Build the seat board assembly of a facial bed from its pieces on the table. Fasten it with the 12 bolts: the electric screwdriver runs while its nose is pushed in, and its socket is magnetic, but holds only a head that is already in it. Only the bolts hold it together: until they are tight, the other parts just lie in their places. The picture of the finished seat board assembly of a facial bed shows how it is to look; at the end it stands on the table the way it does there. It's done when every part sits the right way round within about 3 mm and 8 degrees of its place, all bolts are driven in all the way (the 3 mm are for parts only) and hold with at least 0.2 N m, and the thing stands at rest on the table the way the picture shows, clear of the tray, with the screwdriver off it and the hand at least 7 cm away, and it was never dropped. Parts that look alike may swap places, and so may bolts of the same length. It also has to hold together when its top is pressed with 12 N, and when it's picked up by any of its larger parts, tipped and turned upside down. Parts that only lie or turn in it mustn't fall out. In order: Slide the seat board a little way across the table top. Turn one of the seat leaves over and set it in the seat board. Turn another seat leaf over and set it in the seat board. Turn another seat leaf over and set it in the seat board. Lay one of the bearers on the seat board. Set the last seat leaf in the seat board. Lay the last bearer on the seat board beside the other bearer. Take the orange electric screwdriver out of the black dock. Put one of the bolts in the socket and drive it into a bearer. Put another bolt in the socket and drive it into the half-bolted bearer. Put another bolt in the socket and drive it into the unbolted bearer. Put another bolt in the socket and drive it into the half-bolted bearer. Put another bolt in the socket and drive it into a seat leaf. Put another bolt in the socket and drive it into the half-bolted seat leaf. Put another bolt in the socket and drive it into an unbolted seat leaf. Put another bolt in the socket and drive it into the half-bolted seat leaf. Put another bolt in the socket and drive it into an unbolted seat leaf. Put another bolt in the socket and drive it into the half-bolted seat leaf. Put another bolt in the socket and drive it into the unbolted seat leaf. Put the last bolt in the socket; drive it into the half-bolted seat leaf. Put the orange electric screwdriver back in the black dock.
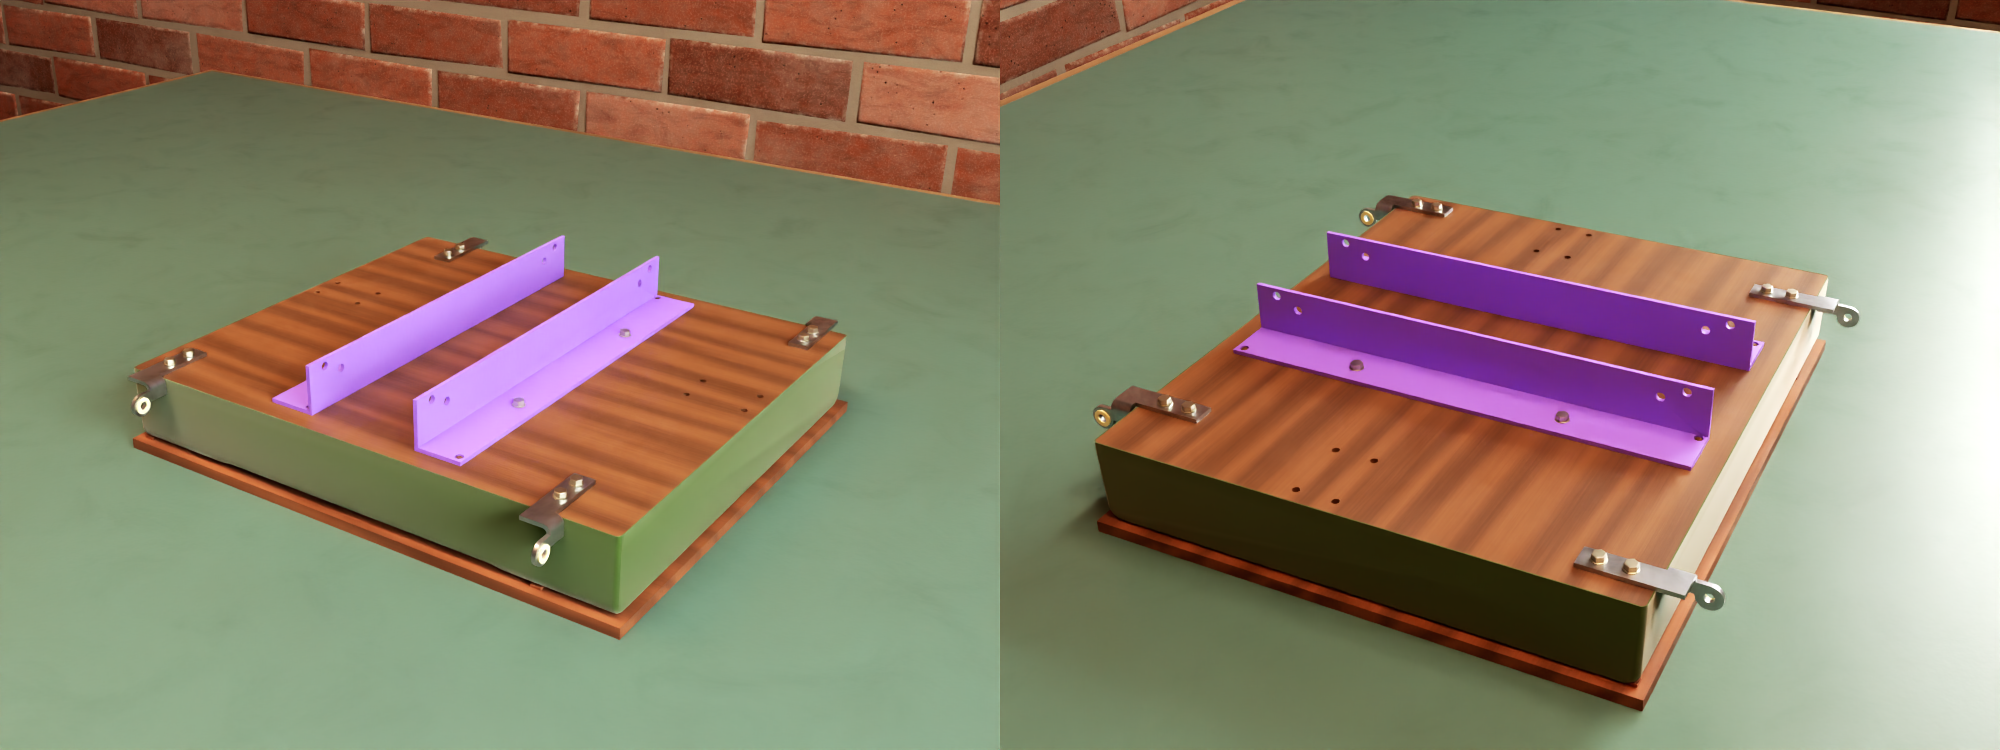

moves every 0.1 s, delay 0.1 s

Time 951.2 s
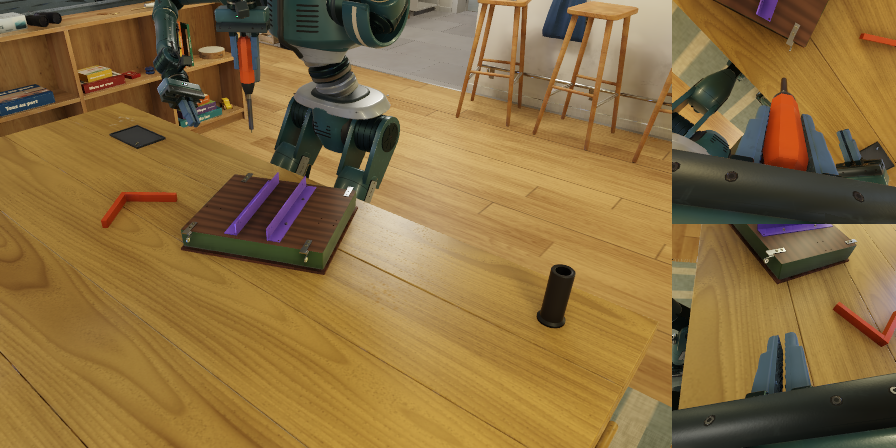C532 R406640597541557429441457431005e375577704 L453595568500600498400500506031e515514534

R461512518507479528503 L542507472500503500500
R460512518508477527500 L543507472500503499500e553518490
R462512519509475526500 L542506473500503499500
R462512519510474524500 L542506474499503499500
R463512519511473522500 L543506473499504500500e557545494
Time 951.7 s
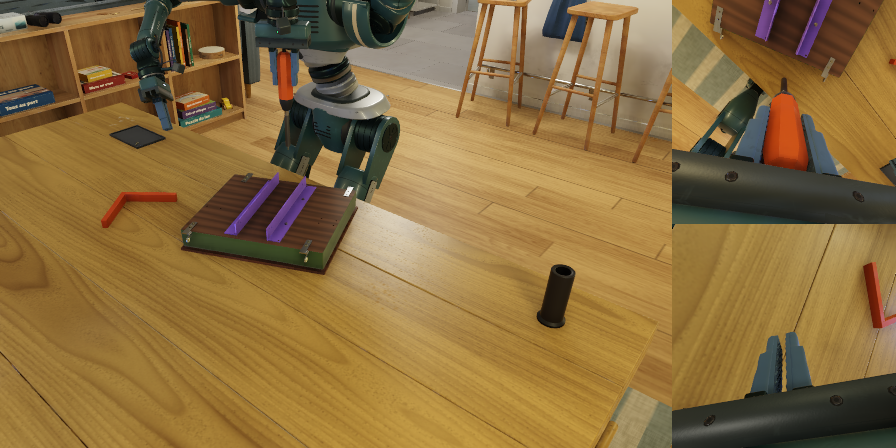C532 R386647607527584454500452412006e375574704 L476599553500600499401500512031e544524527

R463512519513472520500 L542507472500503499500e556555498
R462511519514472518500 L541508471500503499500
R463511518514472515500 L539508473500503499500
R465509517514473513500 L537508475500503499500
R473507514511479510500 L530511480
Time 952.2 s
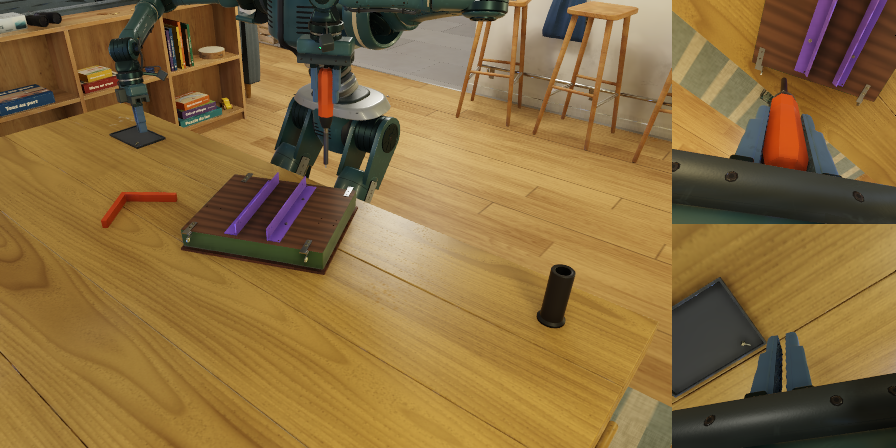C532 R366653618510599486558483420006e372577697 L499604538500600499402500518031e573550529

R483504509508486506500 L521514486499501499500
R491503505504492503500 L512512492
L505509497
L501505499500500500500
hold
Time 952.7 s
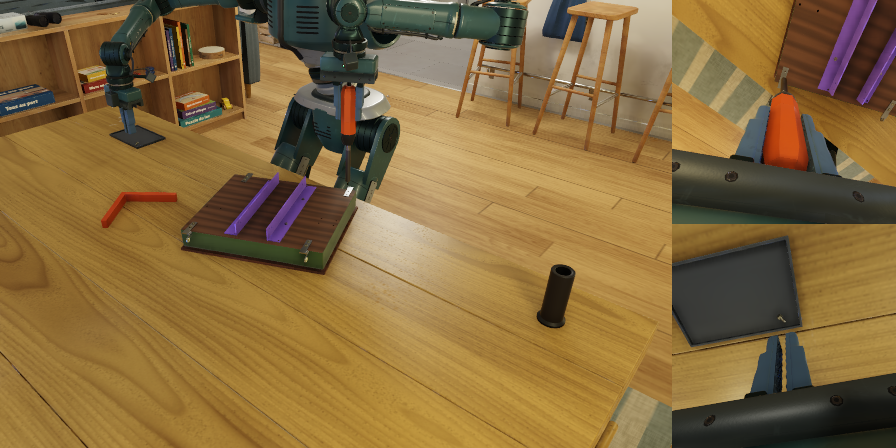C532 R357655622501600500577499436006e370578694 L509611532501600498402501521031e583563535

hold
L499498500
hold
hold
hold
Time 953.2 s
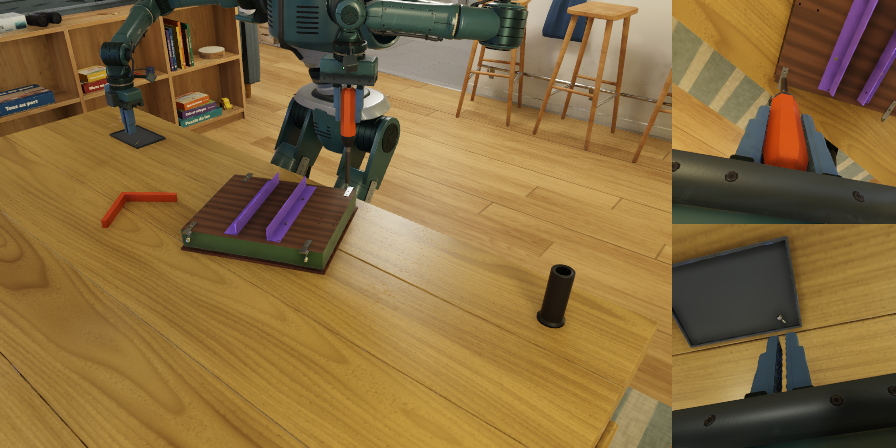C532 R357655622501600500577499436006e370578694 L508611532500600498402501521031e583563535

hold
hold
hold
hold
hold
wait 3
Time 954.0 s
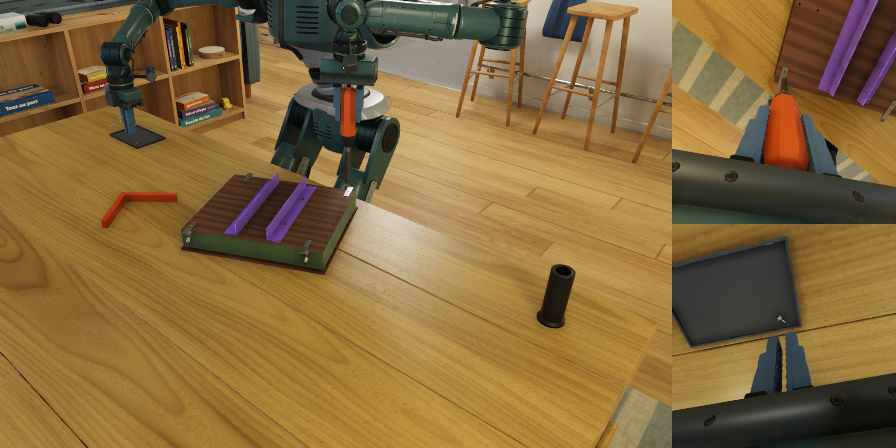C532 R357655622501600500577499436006e371578694 L508611532500600498402501521031e583563535

hold
hold
hold
hold
hold
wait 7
